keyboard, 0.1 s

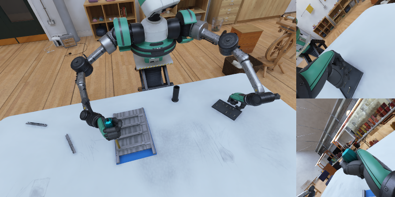R -115 477 322, 100 -6 4, 3 -19 -98, 0, tips 36 65 102, 20 36 71, 5 34 71, -9 29 68, -20 28 67. L 493 665 566, -5 100 6, 15 6 -99, 0, tips 17 -37 106, 18 -58 108, 7 -43 74, -10 -40 66, -22 -39 60. Base. Camera 694, -4 71 70, 100 5 0

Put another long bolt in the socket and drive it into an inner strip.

-
